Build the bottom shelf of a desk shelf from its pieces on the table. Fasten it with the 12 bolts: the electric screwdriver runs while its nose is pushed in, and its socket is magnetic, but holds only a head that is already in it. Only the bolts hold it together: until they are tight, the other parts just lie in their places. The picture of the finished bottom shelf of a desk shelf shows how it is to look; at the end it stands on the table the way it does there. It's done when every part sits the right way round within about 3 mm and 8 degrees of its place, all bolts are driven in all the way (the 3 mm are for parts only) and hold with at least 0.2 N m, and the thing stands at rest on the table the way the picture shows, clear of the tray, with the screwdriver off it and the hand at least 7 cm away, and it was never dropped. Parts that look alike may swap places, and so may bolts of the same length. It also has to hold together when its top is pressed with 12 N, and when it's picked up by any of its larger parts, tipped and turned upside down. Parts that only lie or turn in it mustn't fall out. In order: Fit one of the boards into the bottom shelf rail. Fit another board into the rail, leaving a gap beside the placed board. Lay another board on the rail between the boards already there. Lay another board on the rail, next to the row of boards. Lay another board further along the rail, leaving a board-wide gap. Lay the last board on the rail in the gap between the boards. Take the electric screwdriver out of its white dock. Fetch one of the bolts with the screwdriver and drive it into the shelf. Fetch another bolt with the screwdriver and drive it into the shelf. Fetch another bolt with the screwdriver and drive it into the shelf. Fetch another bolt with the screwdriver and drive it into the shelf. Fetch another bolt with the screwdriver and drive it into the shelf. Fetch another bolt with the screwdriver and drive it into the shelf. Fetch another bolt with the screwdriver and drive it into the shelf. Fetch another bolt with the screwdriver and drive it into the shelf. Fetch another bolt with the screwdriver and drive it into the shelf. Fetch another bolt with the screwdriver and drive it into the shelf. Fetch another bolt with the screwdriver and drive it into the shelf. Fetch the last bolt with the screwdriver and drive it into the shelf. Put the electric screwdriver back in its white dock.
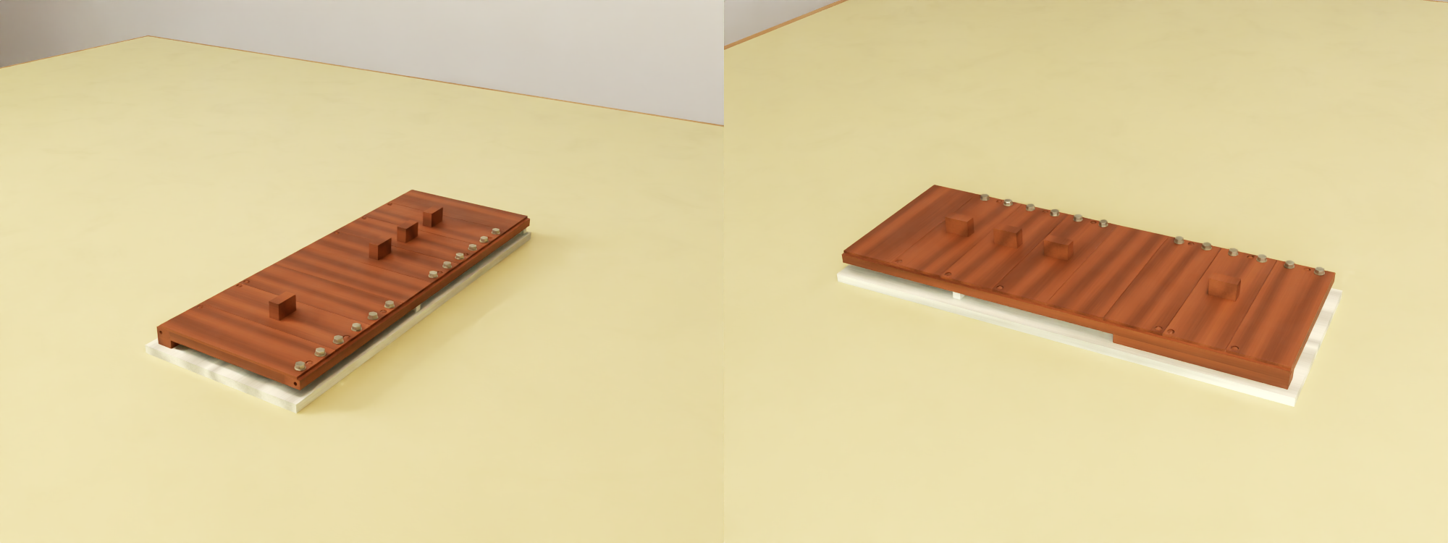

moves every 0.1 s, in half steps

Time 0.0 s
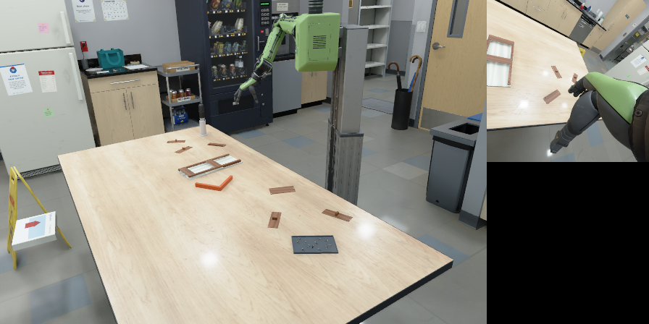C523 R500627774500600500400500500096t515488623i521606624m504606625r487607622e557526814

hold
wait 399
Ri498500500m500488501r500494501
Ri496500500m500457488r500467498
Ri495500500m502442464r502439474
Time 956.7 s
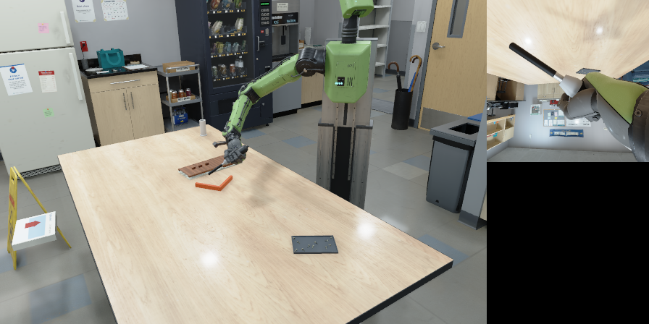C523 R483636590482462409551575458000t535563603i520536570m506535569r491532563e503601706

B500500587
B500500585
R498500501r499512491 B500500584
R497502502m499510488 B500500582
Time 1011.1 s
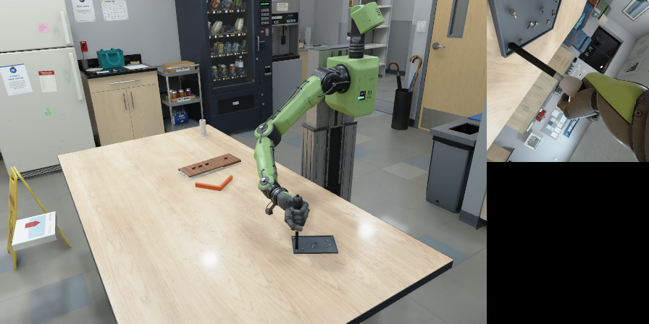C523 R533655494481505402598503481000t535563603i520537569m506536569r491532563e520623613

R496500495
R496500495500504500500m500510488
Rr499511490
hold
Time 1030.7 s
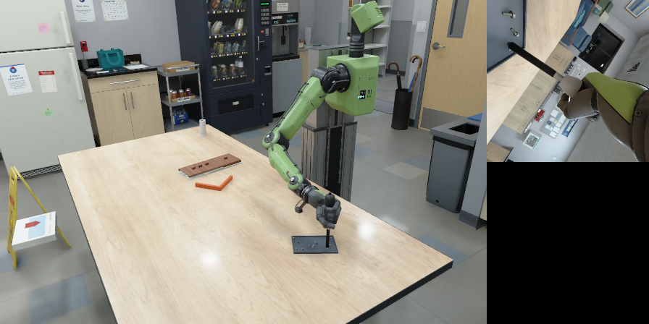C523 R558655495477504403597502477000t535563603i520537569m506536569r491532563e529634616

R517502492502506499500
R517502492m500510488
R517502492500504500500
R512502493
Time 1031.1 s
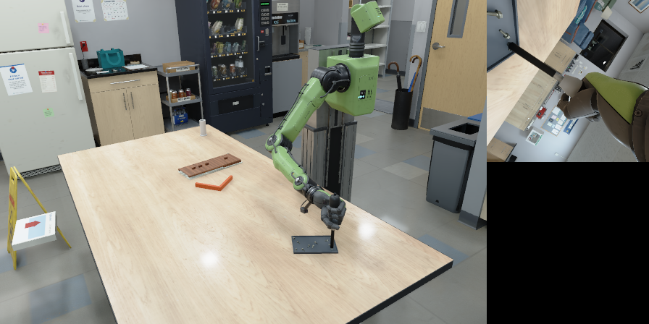C523 R561655494474505404597502474000t535563603i520537569m506536569r490532563e532636615

R508502491500504500500
R504502492r499511491
R503502490500502500500
hold
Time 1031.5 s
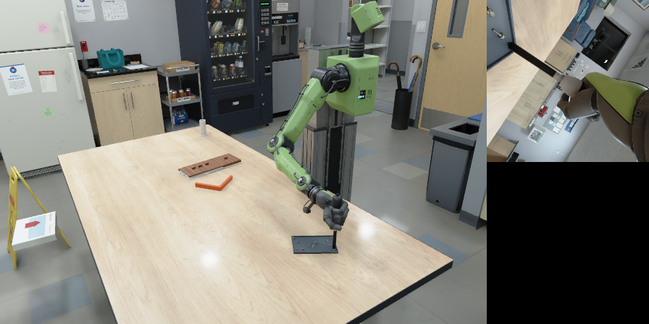C523 R562655493472505404596502472000t535563603i520537569m506536569r490532563e534637614

hold
Rr500511490
R500500500
R500498500m499510488
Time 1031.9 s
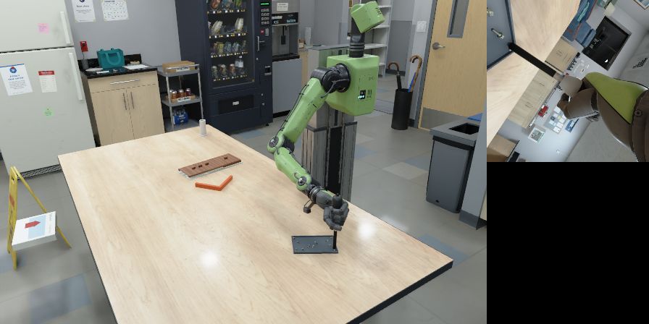C523 R562655493472505404596502472000t535563603i520537569m506536569r491532563e534637615

R500496497
R500492497
R502490499
R495490496
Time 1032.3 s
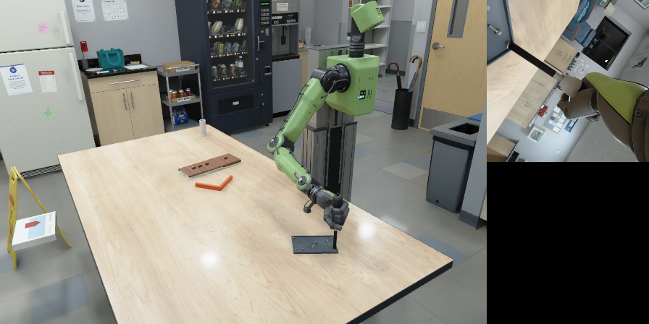C523 R562654492472505404596502472000t535563603i520537569m505536569r491532563e533637614

R484494492m500510488r499512491
R484496492500502500500
hold
R498498501
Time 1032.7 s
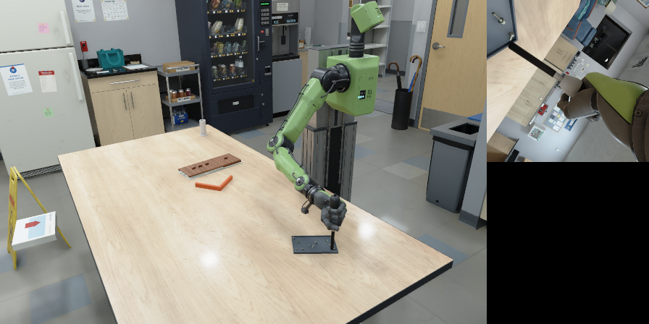C523 R560654490471504404596502471000t535563603i520537569m505536569r491532563e533636613

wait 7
Rm501510488r498511491
hold
hold
hold
Ri500507488m500510488
hold
hold
hold
Rr499511491
Ri501507488
hold
hold
Rr500512491
hold
Rm499510488
Ri501507488
hold
hold
Rm500510488
hold
Ri502507488r499511490
hold
hold
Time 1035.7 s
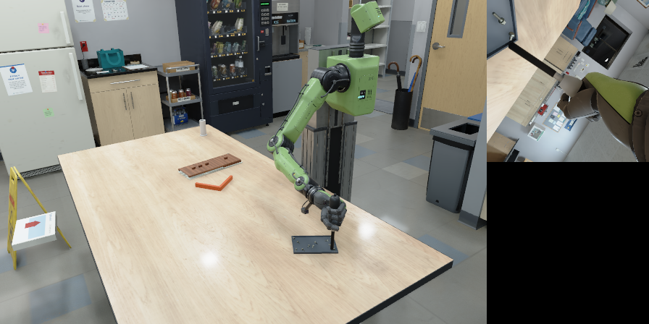C523 R560654490471504404596502471000t535563603i520536569m505536569r491532563e533636613

hold
Rr498511491
hold
hold
hold
Ri501507488m500510488
hold
hold
hold
Rr499512491
hold
hold
hold
hold
hold
Rr500511491
Ri501508488
hold
hold
hold
hold
Rr499511490
Rm501510488
hold
hold
hold
Rm500510488
hold
Rr498511491
hold
hold
Rm499510488
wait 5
Rr499512491
Rm500510488
hold
hold
hold
Rr500511491
hold
hold
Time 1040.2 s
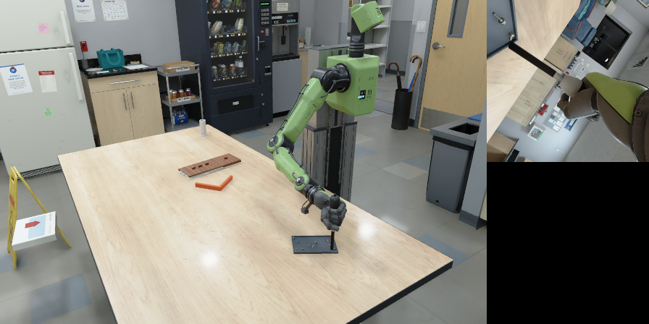C523 R560654490471504404596502471000t535563603i520537569m506536569r491532563e533636613

hold
hold
Rm501510488
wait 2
Rm500510488r499511490
R501496502
R501490502
R500484503r498511491
R500488503
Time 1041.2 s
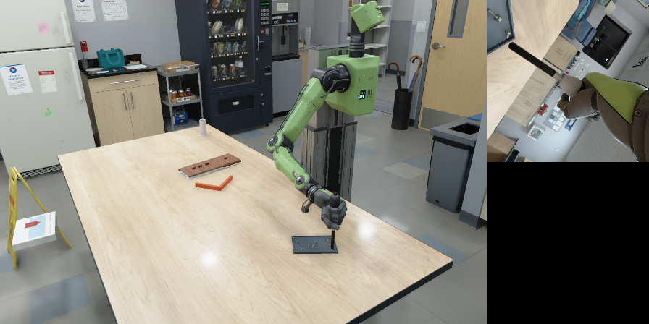C523 R560652490471504404596502471000t535563603i520537569m506536569r491532563e532635613

R501494504
hold
hold
Rm499510488
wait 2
R500494503
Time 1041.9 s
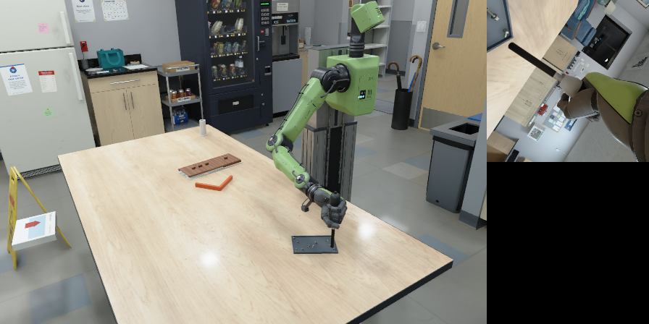C523 R560652491471504404596502471000t535563603i520537569m505536569r490532563e532635613

R500484503e496486501
R500468503r500512491e498468501
R500452503m500510488e498452501
R501442504e498442501
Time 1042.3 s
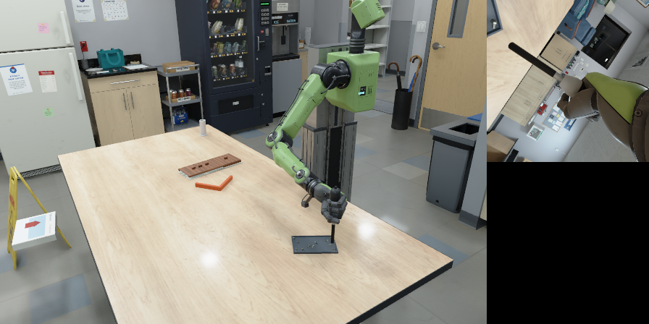C523 R560646490471504404596502471000t535563603i520537569m505536569r491532563e532629613

R501438504e498438501
R500438503e501436502
R500444503e504438502
R501454504e507444502
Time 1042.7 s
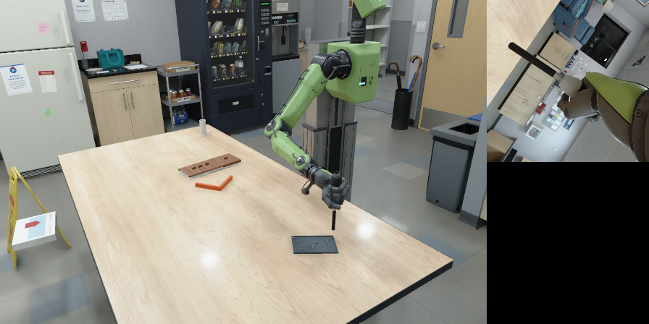C523 R560633490471504404596502471000t535563603i520537569m505536569r491532563e531618613

R501468504e508458504
R500484503r499511490
hold
hold
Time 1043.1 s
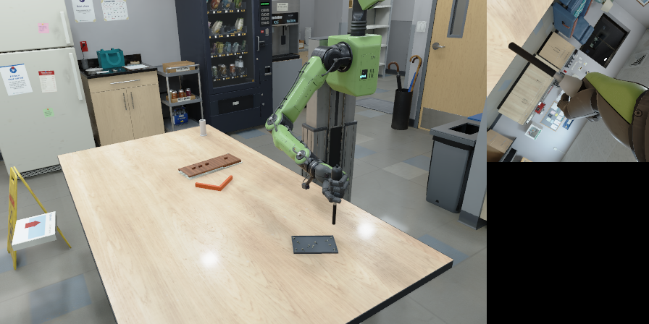C523 R560630491471504404596502471000t535563603i520537569m505536569r491532563e532613613

Rr498511491
Rm501510488
hold
hold
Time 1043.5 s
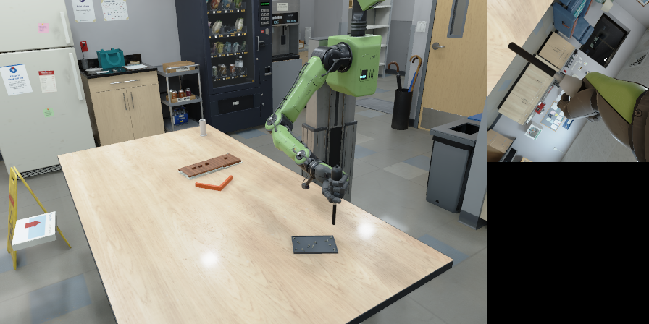C523 R560629490471504404596502471000t535563603i520537569m506536569r490532563e532613613

hold
R500494503m500510488
R501482504e501480502
R501466504e501462502
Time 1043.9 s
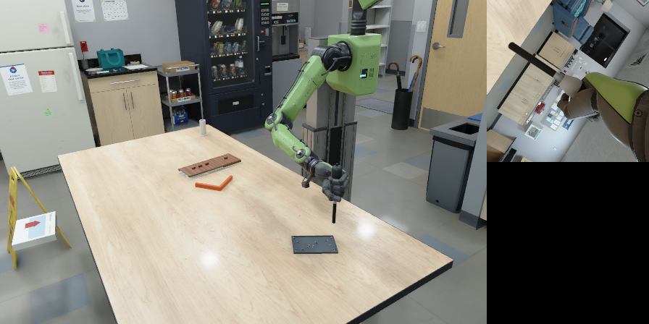C523 R560627490471504404596502471000t535563603i520537569m506536569r490532563e531612613

R501452504r499512491e501450502
R501444504e500444503
R500438503e498436501
R500436503e501432502
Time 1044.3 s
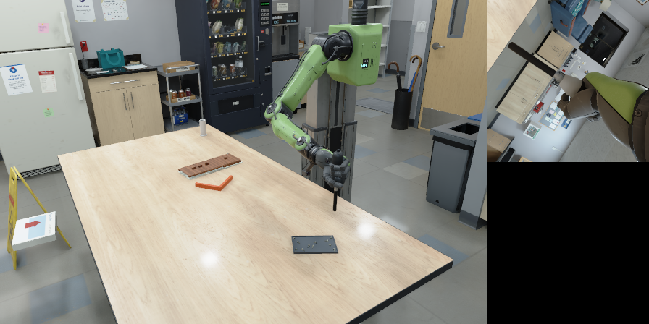C523 R560615490471504404596502471000t535563603i520537569m506536569r491532563e531601613

R501440504e504434502
R501450504e508440504
R500464503m499510488e510450503
R500480503e510468503
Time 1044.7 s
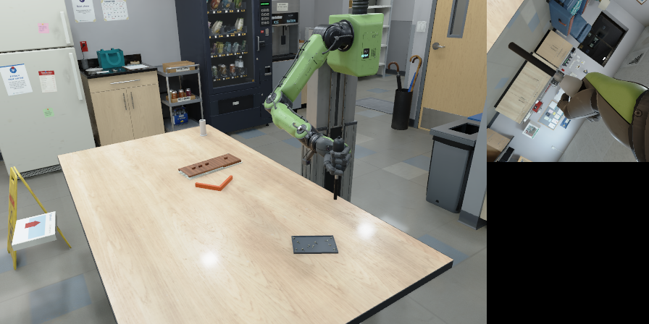C523 R560606490471504404596502471000t535563603i520537569m505536569r491532563e531591613

hold
Rr500511490
Rm500510488
R500494503
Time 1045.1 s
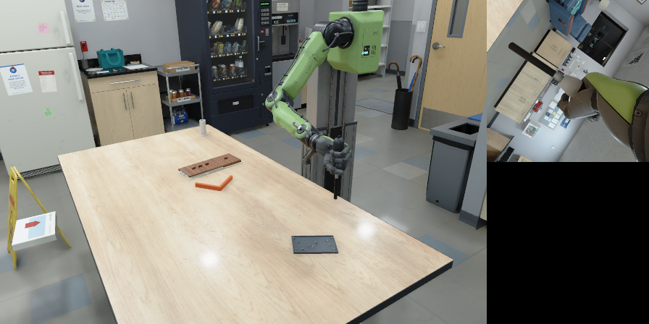C523 R560606490471504404596502471000t535563603i520537569m505536569r491532563e532589613

hold
hold
hold
B500500503
R512498503500498500500r499512491 B500500514
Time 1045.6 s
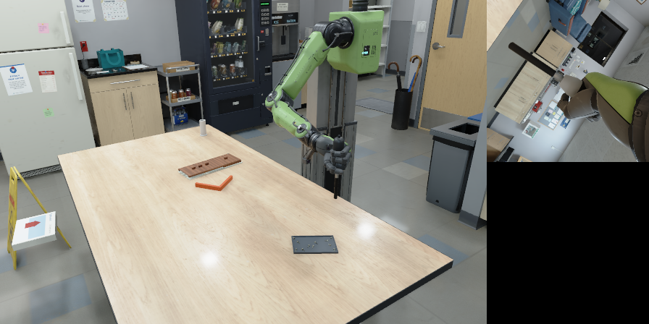C523 R560606490471504404596502471000t535563603i520537569m505536569r491532563e532589613

R538498503496498498500 B500500531
R566496504495498496500 B500500543
R569496504496498498500 B500500544
R536498505 B500500531
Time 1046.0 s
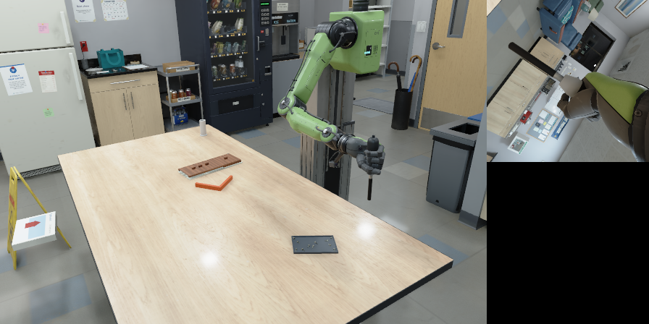C523 R590605487483501402598500483000t535563603i520537569m505536569r491532563e546595605

R478498502503500500500r498511491 B502500513
R435498498507500502500 B508500500
R428498495507500502500 B517500497
R455502492507500502500 B528500499
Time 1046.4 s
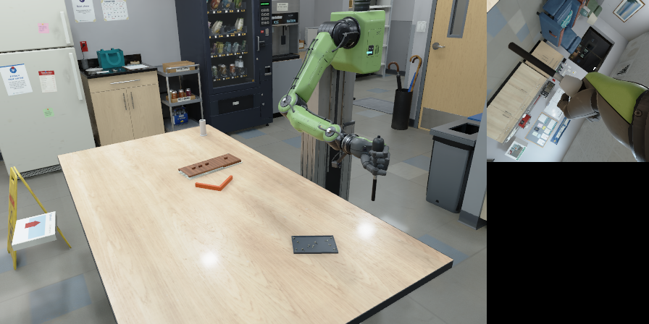C523 R588605483484503401599501484000t535563603i520537569m505536569r490532563e544590600

R488504491m501510488 B539500500
R504502495 B549500500
B556500500
B562500500
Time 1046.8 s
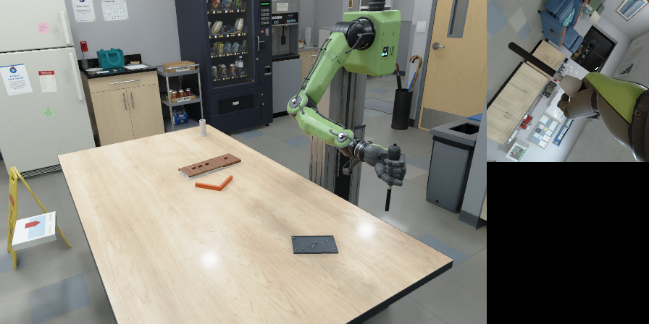C523 R594605469484504401599502484000t535563603i520537569m506536569r490532563e552589583

Rm500510488r499511491 B566500501
B569500501
R506500501 B570500501
R503498500 B568500500
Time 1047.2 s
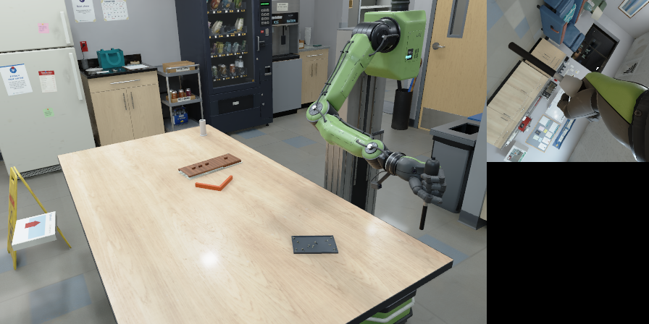C523 R611606441484504401599502484000t535563603i520537569m506536569r491532563e567589559

B566500500
B562500500
B556500500
Rr500511490 B549500500
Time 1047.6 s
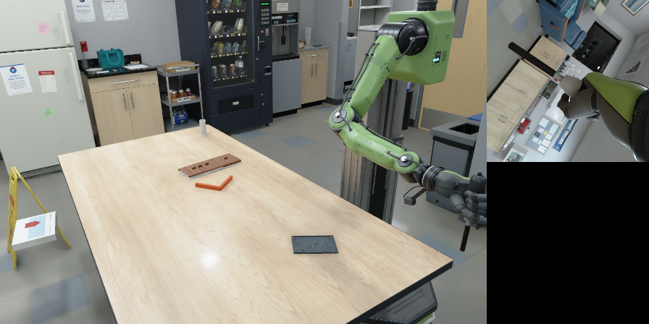C523 R624606418484504401599502484000t535563603i520537569m506536569r491532563e580589536

B540500500
Rm499510488 B530500501
B519500500
B508500500
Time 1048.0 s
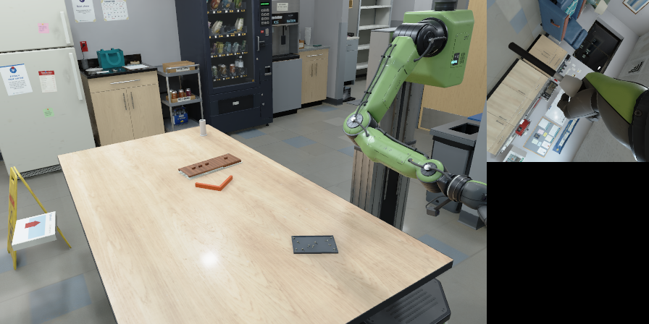C523 R631606407484504401599503484000t535563603i520537569m505536569r491532563e587589524

hold
hold
Rr499512491
Rm500510488
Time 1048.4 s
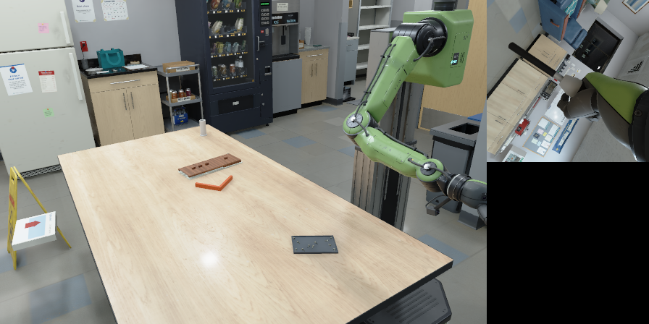C523 R631605407484504401599502484000t535563603i520537569m505536569r491532563e587589524

R503500500
hold
hold
Rr498511491
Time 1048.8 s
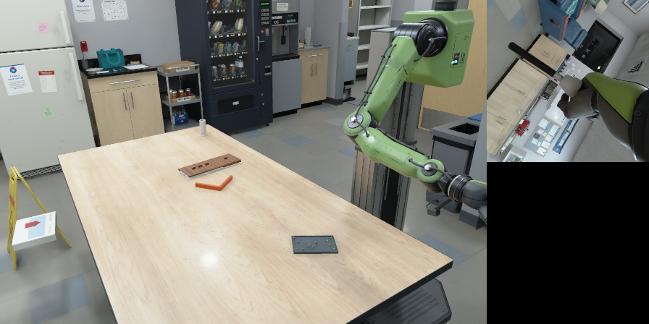C523 R631606407484504401599502484000t535563603i520537569m505536569r491532563e587589524

hold
hold
hold
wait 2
R501498502
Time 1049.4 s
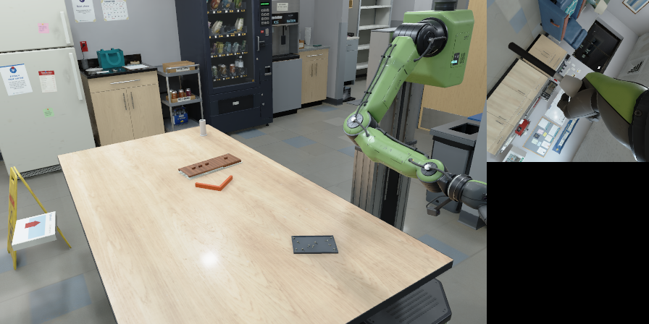C523 R631606407484504401599502484000t535563603i520537569m505536569r490532563e587589524

hold
hold
R494508505508502497500
R487522510515506493500r500511491
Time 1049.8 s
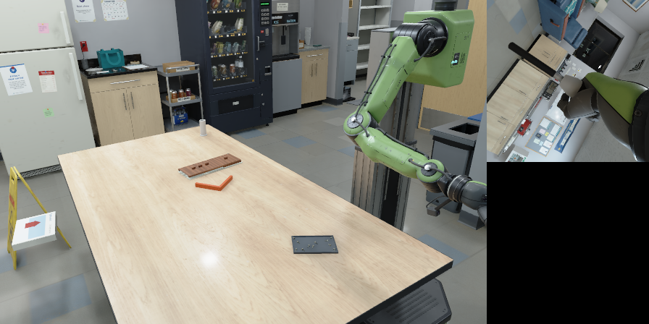C523 R631607407483507402599501483000t535563603i520537569m505536569r490532563e587589524

R481536515523510490500m501510488
R474544518527514486500
R470546521529518485500
R468546525529518485500
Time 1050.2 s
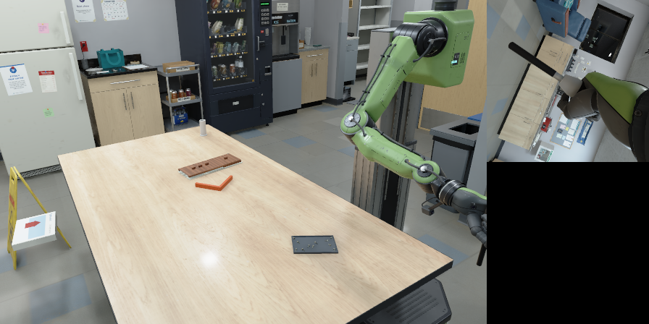C523 R625618410474527407596496472000t535563603i520537569m506536569r491532563e586589526

R468546527529520485500m500510488
R468544527528522484500
R466542529528522484500r499511491
R465540530526524485500i501507487
